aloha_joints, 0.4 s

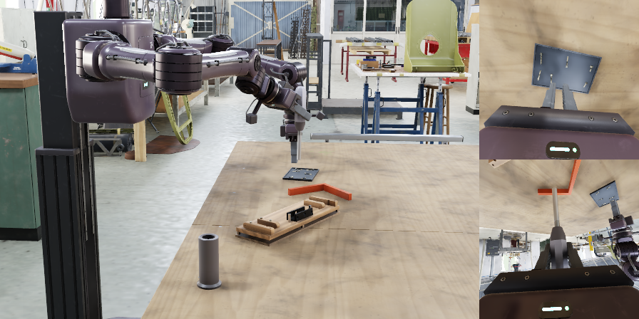R joints 87 43 -89 116 -36 -29 106, 561 25 1008, 64 55 -54, -65 76 -1, 29. L joints 87 53 -101 79 -73 2 -68, 538 344 812, 3 -4 -100, -7 -100 4, 13. Torso joints 678. Base. Camera 560 -1653 1265, -10 97 -22, 99 10 0
[1.522, 0.929, -1.769, 1.375, -1.281, 0.037, -1.193, 0.12, 1.519, 0.749, -1.552, 2.024, -0.629, -0.498, 1.851, 0.27, 0.678, 0.000, 0.000, 0.000]

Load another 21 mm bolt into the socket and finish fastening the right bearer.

[1.483, 0.878, -1.816, 1.265, -1.249, 0.043, -1.228, 0.12, 1.525, 0.751, -1.568, 2.026, -0.614, -0.500, 1.849, 0.00, 0.682, 0.000, 0.000, 0.000]
